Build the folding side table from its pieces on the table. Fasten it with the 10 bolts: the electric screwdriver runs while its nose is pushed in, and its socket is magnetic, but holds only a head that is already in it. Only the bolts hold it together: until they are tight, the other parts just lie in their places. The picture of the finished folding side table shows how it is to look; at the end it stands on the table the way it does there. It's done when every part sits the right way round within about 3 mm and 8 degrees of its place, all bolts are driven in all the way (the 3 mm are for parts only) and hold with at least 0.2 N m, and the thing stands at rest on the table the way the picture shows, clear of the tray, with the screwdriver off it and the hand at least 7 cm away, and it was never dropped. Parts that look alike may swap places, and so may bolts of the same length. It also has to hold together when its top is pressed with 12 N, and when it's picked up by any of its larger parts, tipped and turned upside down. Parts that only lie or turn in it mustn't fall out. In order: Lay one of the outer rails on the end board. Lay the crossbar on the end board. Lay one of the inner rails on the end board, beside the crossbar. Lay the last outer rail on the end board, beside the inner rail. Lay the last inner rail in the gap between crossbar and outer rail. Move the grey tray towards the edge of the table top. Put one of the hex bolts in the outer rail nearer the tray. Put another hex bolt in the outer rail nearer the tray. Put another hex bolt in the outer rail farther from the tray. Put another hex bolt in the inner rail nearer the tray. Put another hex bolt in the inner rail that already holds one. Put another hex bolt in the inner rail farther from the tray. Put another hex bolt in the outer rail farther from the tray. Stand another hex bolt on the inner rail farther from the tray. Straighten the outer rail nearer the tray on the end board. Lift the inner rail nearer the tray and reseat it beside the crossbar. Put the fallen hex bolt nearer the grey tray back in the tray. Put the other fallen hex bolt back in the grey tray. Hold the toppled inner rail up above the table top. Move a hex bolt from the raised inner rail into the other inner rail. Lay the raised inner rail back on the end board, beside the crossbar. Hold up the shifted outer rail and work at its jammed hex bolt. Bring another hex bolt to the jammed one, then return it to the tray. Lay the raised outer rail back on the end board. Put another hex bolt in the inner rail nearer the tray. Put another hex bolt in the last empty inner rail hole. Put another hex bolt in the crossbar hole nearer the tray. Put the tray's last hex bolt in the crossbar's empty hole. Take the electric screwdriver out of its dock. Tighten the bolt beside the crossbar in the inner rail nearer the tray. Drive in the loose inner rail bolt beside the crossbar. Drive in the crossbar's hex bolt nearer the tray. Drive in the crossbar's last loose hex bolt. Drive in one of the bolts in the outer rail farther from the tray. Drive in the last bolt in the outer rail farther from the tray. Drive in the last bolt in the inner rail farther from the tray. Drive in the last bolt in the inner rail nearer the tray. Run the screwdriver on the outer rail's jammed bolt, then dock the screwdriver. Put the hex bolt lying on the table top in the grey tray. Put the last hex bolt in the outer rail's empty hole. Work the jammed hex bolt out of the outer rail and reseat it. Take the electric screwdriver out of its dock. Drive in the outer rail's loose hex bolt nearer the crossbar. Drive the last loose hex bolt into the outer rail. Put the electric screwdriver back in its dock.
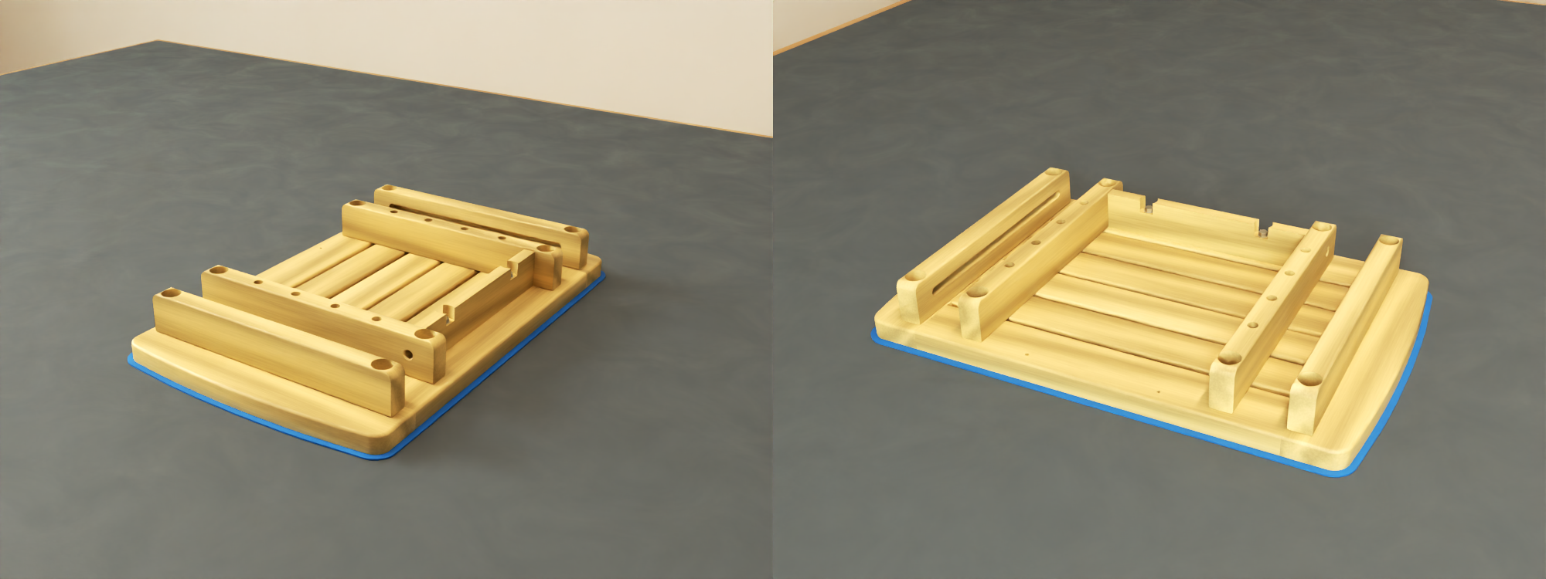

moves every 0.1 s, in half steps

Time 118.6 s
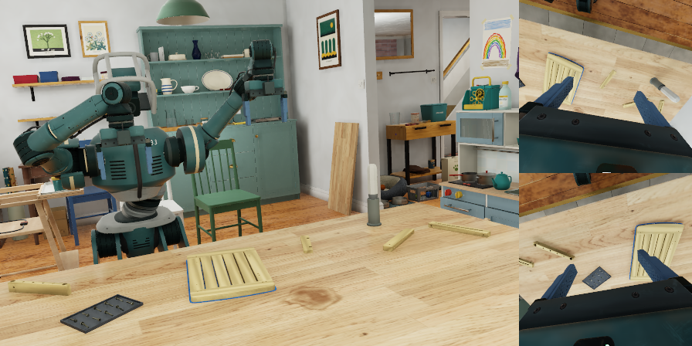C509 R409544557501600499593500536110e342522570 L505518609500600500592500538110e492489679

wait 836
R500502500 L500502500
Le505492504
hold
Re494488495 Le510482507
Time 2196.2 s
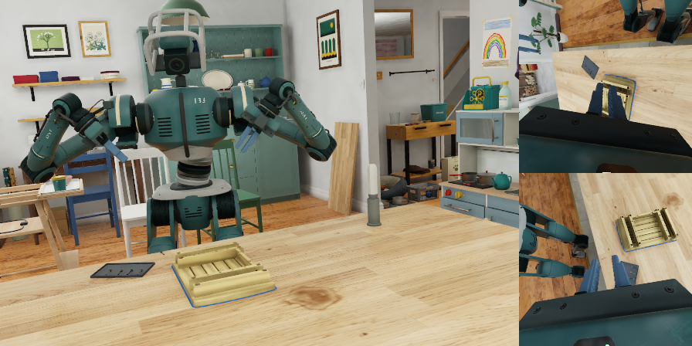C509 R400536583563577507528486405024e320540617 L484536593437577492576564510011e551544643

B500500484
B500500469
B500500455
B500500444
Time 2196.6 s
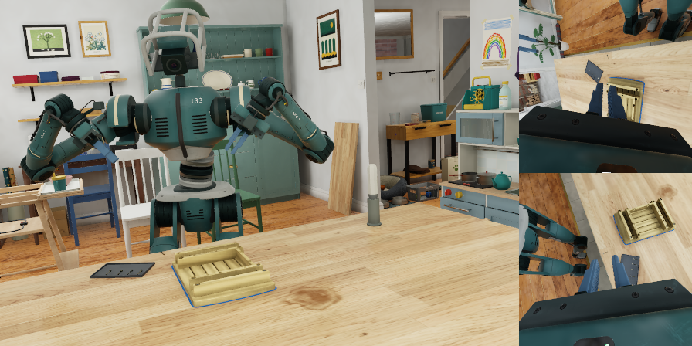C509 R390536587564577500518486403024e315540626 L474536588436577498577564502011e547544633

B500500436
B500500430
B500500426
B500500427
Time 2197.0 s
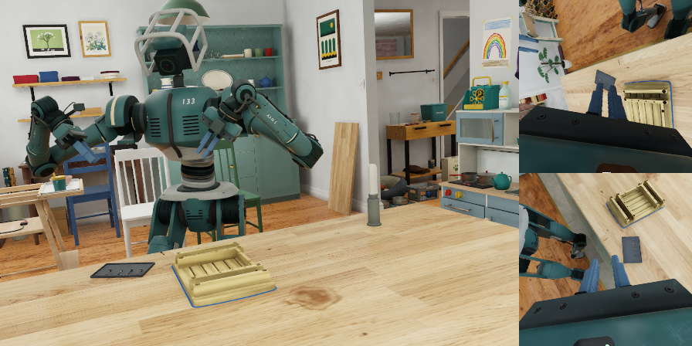C509 R371536598562577487497486401024e306540651 L454536581437577512576564486011e535544610

B500500431
B500500439
B500500448
B500501460
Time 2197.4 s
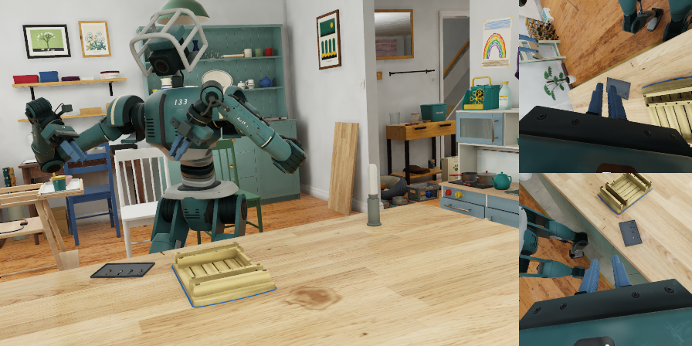C509 R358536609559577476479486403024e303540675 L436536578440577523572564473011e520544592

B500501474
B500500489
hold
hold
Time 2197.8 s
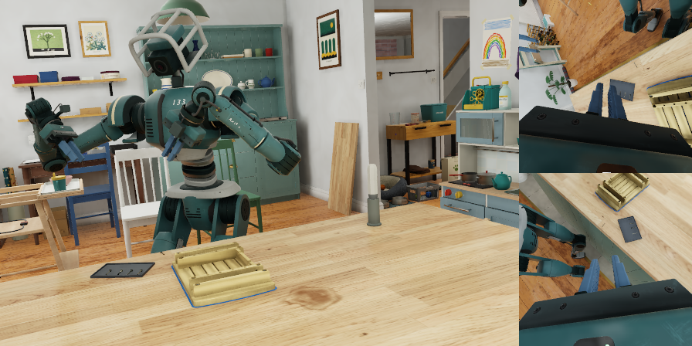C509 R356536612558577474476486404024e303540681 L433536578441577525571564470011e515544588

hold
hold
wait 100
L498504499494502501500
L495508496489508502500
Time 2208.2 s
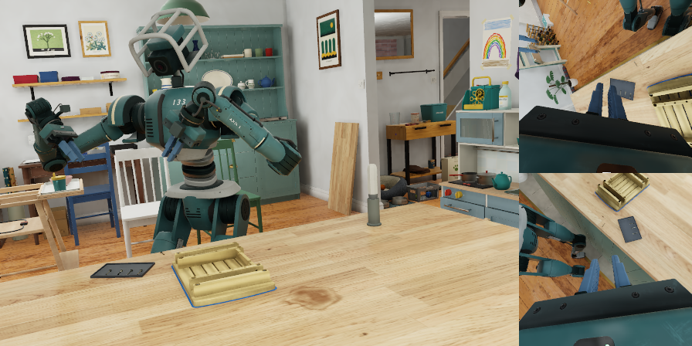C509 R356536612558577474477486404024e303540681 L432536578441577523570563468011e515544588

L494518495478514503500
L492526491466520505500
L490532490458526503500
L487534488453530502500
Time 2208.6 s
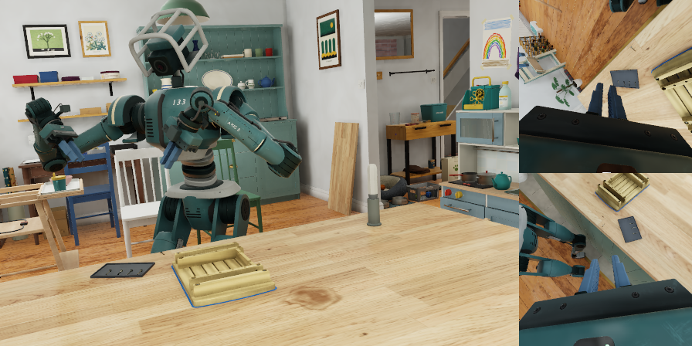C509 R356536612558577474477486404024e303540681 L430542576442581512561553441011e516546589

L486536489452532501500
L486534489453532499500
L486534489452530497500
L486534489454530495500
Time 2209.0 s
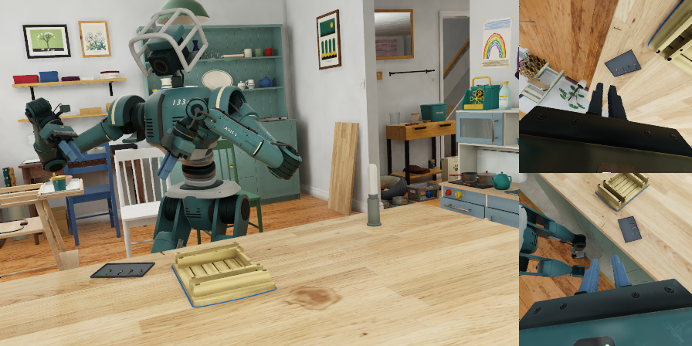C509 R356536611558577474477486404024e303540681 L427549574445583496544525414011e516548591

L488534489453532492500
L490536487454532491500
L488536489457532487500
L488536489456532485500
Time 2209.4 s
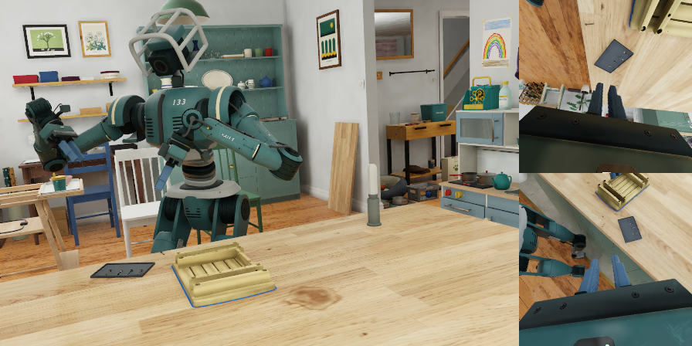C509 R356536612558577474477486404024e303540681 L425557571449584481522492403011e516549592

L486534489455532483500
L488534489456532482500
L488532489457532480500
L488532489459532479500
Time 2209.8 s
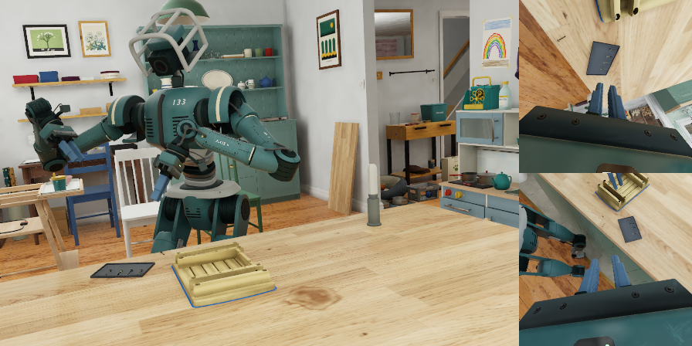C509 R356536612558577474477486404024e303540681 L422564569455582465495459409011e515549591

L488532489460532477500
L490532490459530474500
L490534490461530473500
L490534490463530469500
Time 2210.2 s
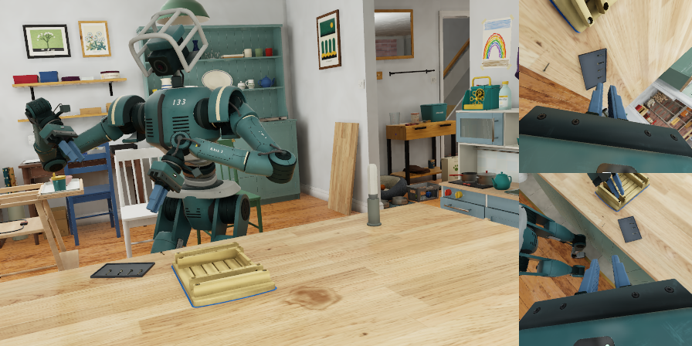C509 R356536612558577474477486404024e303540681 L419572567461578451465439429011e513550590

L490534490464528468500
L490532490464526468500
L492534491465526466500
L493534490465526463500
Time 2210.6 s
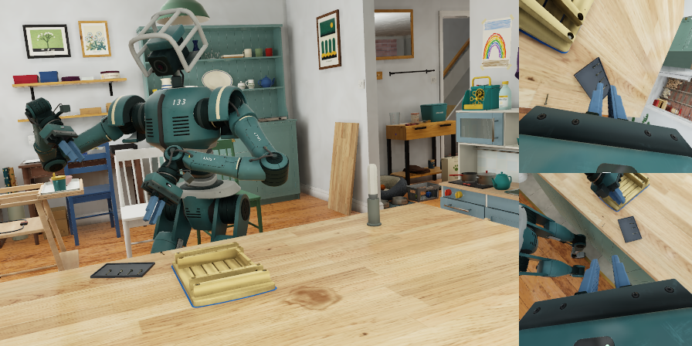C509 R356536612558577474477486404024e303540681 L417579565470572438437436456011e508551589

L491532488466526462500
L492532491469524459500
L492532491470524457500
L492534491471522458500
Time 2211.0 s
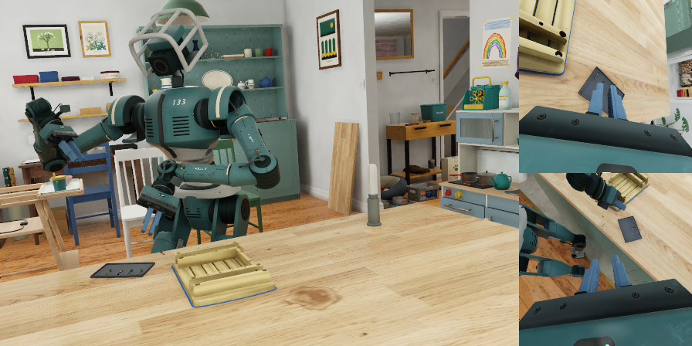C509 R356536612558577474477486404024e303540681 L415586563479565427413453484011e501552586

L492534491473522457500
L492534494472520454500
L493532492474518455500
L495532494479516459500
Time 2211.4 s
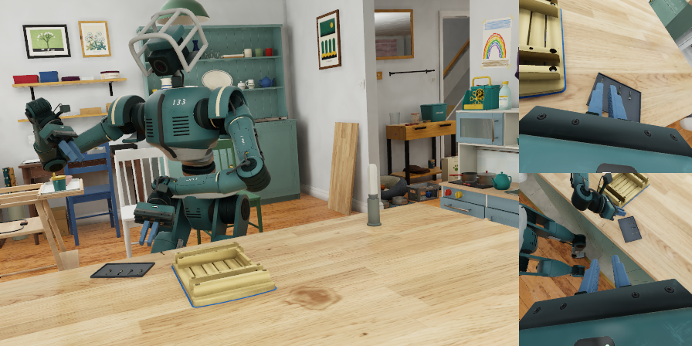C509 R356536612558577474477486404024e303540681 L414593561487555417402483504011e493554585

L495532496484512465500
L494532498488508476500
L494526498494504485500
L496520499
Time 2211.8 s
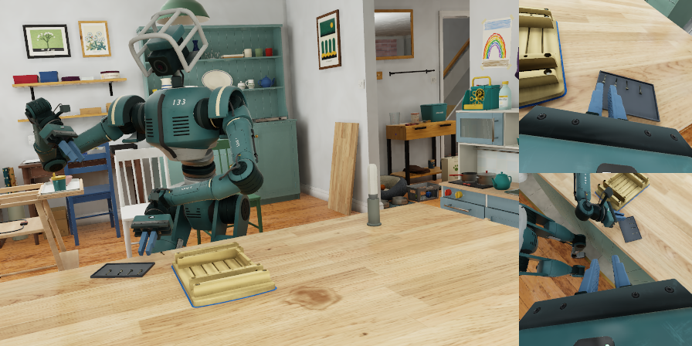C509 R356536611558577474477486404024e303540681 L412600561492550414400500509011e487555585

L498512499
hold
hold
hold
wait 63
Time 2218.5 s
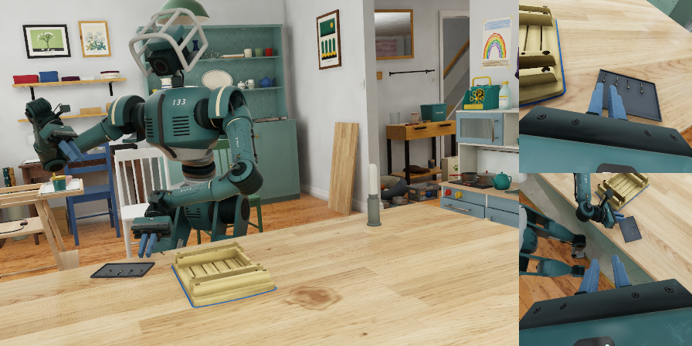C509 R356536612558577474477486404024e303540681 L412601561492551414400500509011e487556585

L501502496
L502504481500504500500
L502508464500506500500
L500512457
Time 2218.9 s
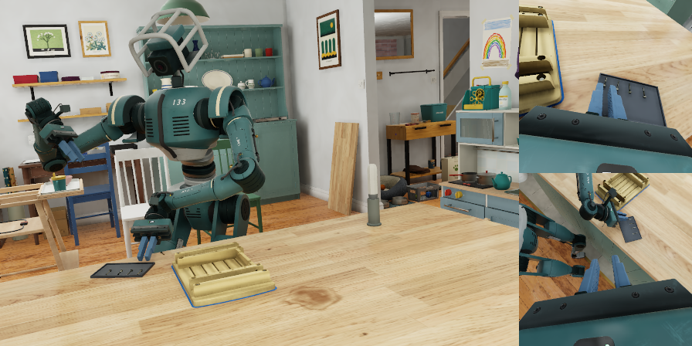C509 R356536611558577474477486404024e303540681 L413602555490551414401500512011e488554584

L495514461
L493514470
L495512481
L497508490
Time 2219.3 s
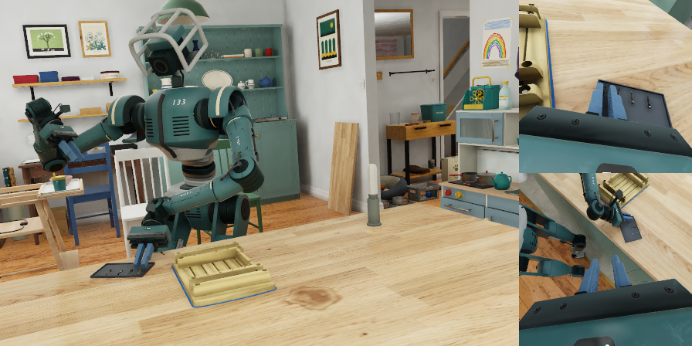C509 R356536611558577474477486404024e303540681 L412605549490551414401500512011e488554584

L498506496
L497504500
L496502502
hold
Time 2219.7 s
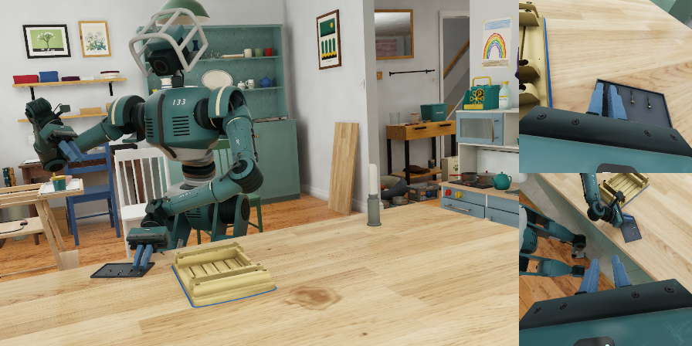C509 R356536612558577474477486404024e303540681 L411605549490551414401500512011e487554584

L500502500
L500506500
L500508500
L499506502
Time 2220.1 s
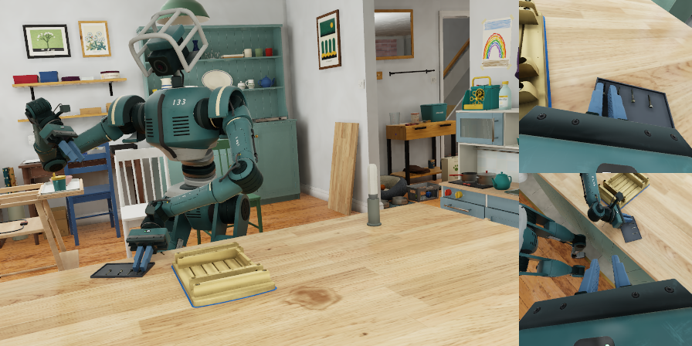C509 R356536611558577474477486404024e303540681 L411607549490551414401500512011e487555584

L500504500
hold
hold
L502502501500500500489
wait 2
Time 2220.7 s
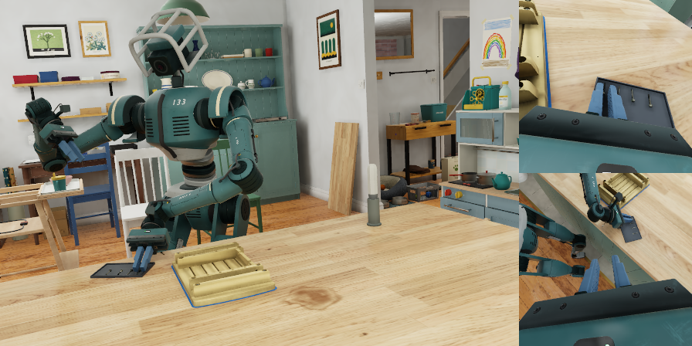C509 R356536612558577474477486404024e303540681 L411607550489550414401500512011e487555585

hold
hold
hold
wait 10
L501498498
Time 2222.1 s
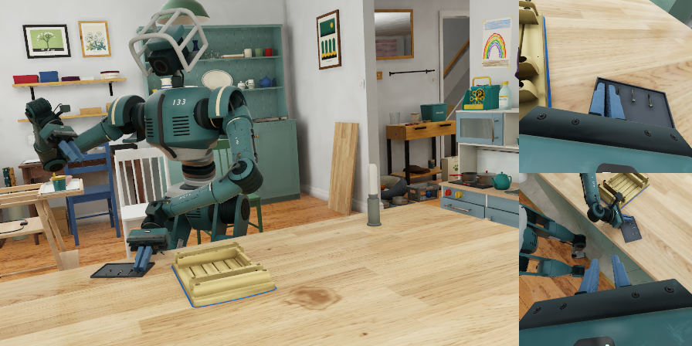C509 R356536612558577474477486404024e303540681 L411607550489550414401500512006e487555585

L500486497
L507468498504500501500
L522452501513500500500e532466481
L538450503524500501500
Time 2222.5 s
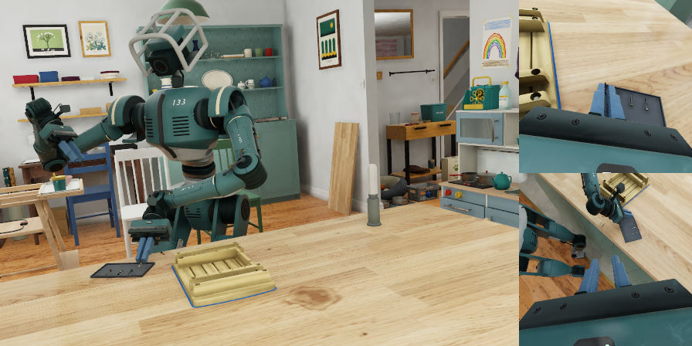C509 R356536612558577474477486404024e303540681 L414599550489556418401499512006e490551583

L552458504537498501500
L564468506546498499500
L570474508551498499500
L574478508554498498500
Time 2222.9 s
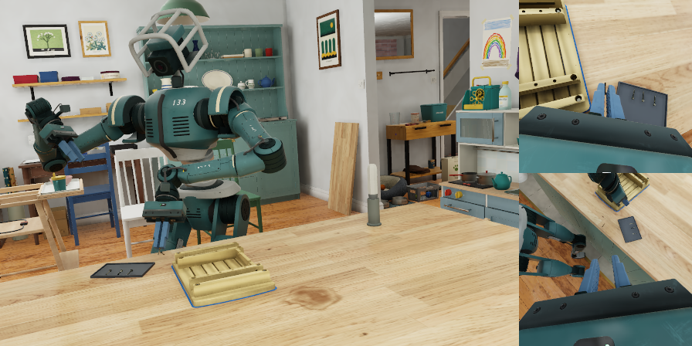C509 R356536611558577474477486404024e303540681 L428592551490580441401495509006e506540581

L577482508554496498500
L577486511554496498500
L580488513554496498500
L579488512554496496500
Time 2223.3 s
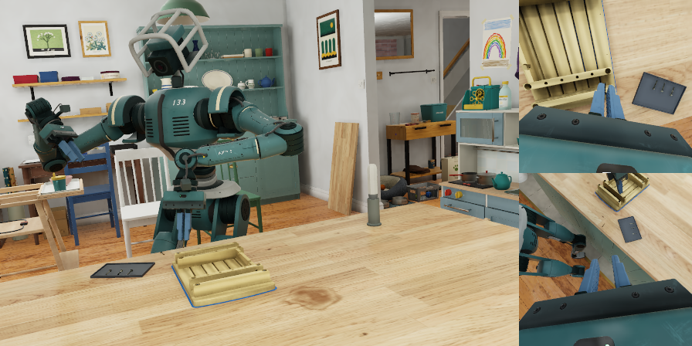C509 R356536612558577474477486404024e303540681 L445589553492597476400493504006e520530585

L580490510554496496500
L577490511554496496500
L578492514553496493500
L578496514550496493500
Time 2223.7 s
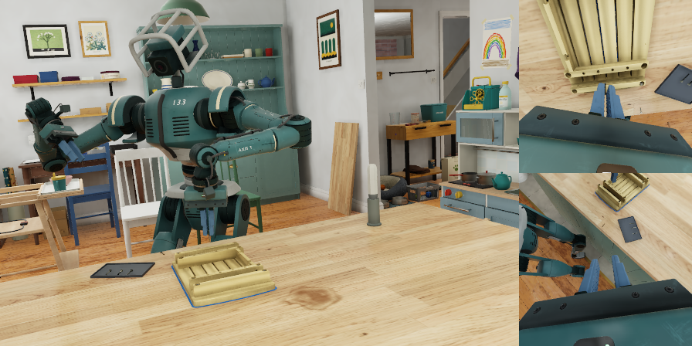C509 R356536612558577474476486404024e303540681 L462587556496599515400496499006e526525588

L580500510548496493500
L576510510539496495500
L567522508528498496500
L551528506518500496500
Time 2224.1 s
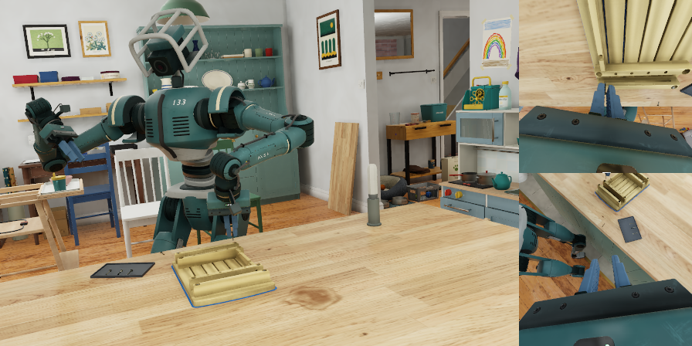C509 R356536611558577474477486404024e303540681 L477590558498591540400499496006e528526590

L529526502
L510520500
hold
L500502500
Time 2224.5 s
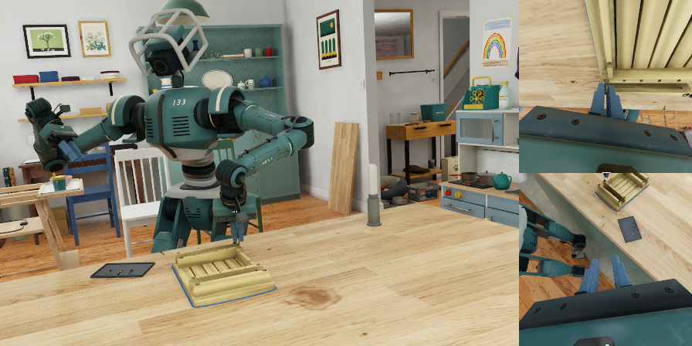C509 R356536612558577474476486404024e303540681 L479593558499591542400500497006e528527590

hold
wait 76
L500500500499500502500
L501500498500500507500
L501502498
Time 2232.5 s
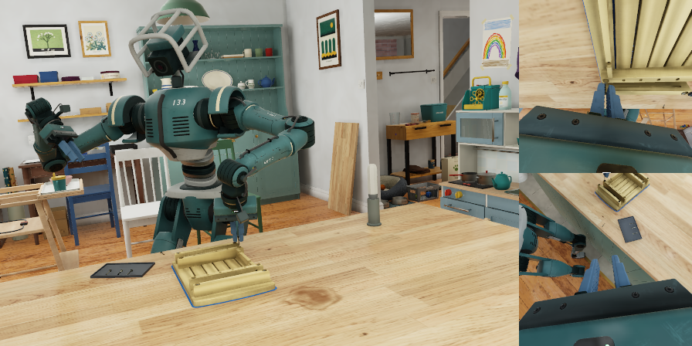C509 R356536612558577474477486404024e303540681 L479593558497591542400498497006e529527590

L501508498500498503500
L500510500
L499510502
L497510500
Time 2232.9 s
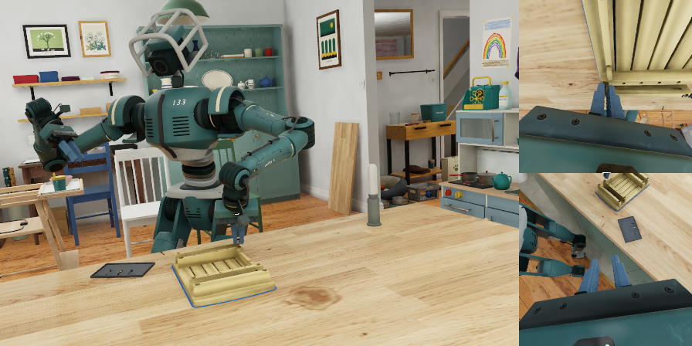C509 R356536612558577474477486404024e303540681 L479595558495591542400497496006e529527591

L498508499e497496498
L501508498
L501506498
hold
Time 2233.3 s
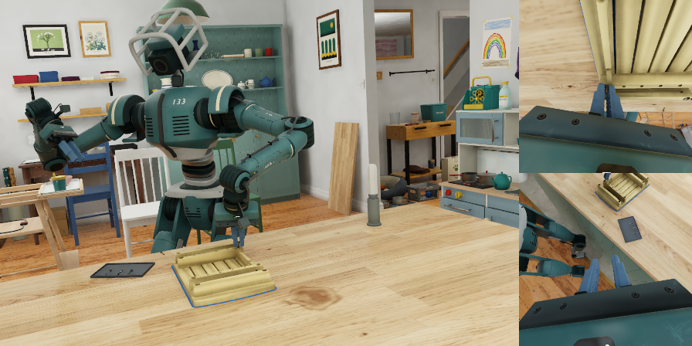C509 R356536612558577474477486404024e303540681 L479597557495591542400497496006e528527590

L500502500
hold
hold
L500502500
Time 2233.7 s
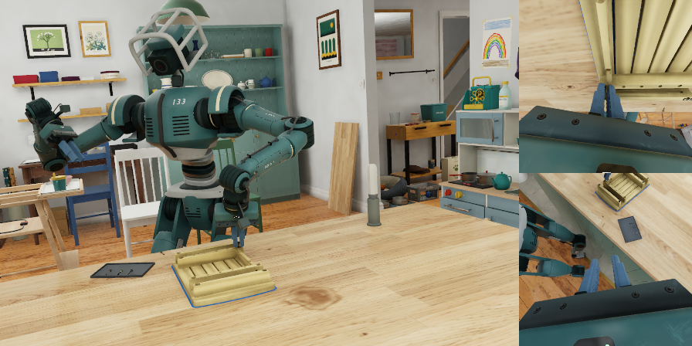C509 R356536612558577474477486404024e303540681 L479597557495591542400497496006e528527590

hold
L501502498
hold
L500502500
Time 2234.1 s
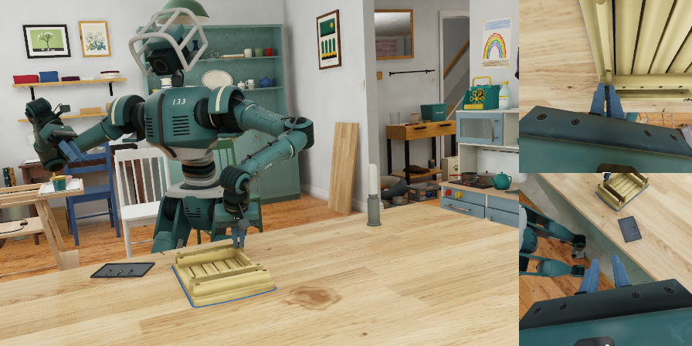C509 R356536612558577474477486404024e303540681 L479597557495591542400497496006e528527590

L500504500
L500504500
hold
hold
hold
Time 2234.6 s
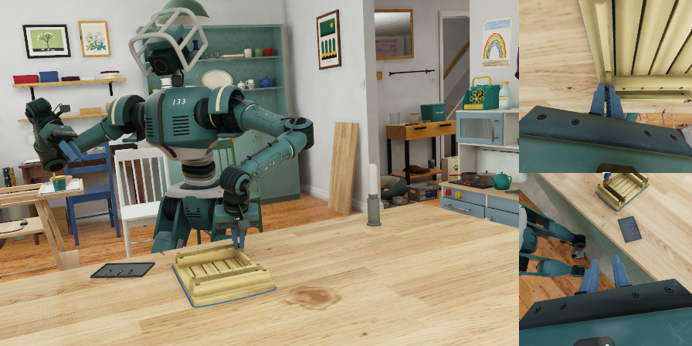C509 R356536612558577474477486404024e303540681 L479598557495591542400497496006e528527590

hold
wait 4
L500500500500500500515
L500500500500500500504
hold
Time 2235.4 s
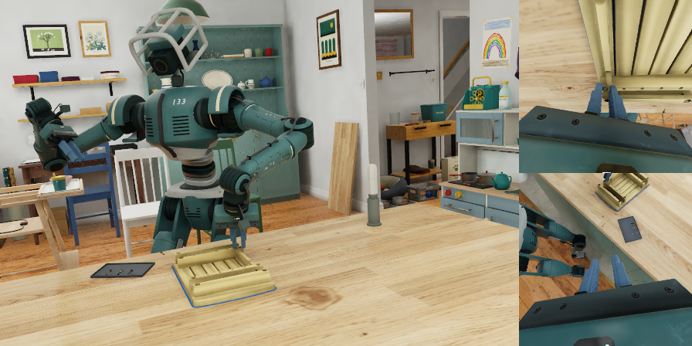C509 R356536612558577474477486404024e303540681 L479598557495591542400497496014e528527590

hold
hold
hold
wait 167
L500492500
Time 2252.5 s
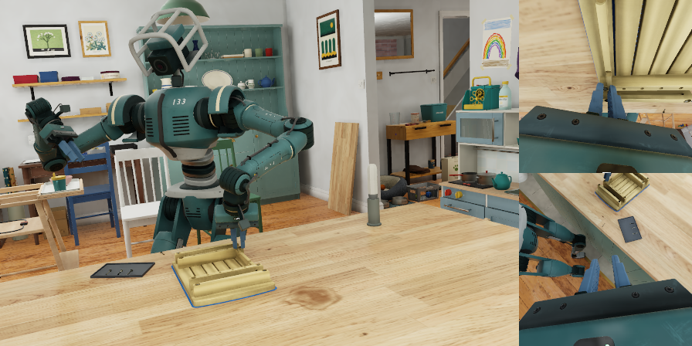C509 R356536612558577474477486404024e303540681 L479598557495591542400497496010e528527590

L499478502
L492458501495502504500
L483444499486502505500
L464450501475502506500
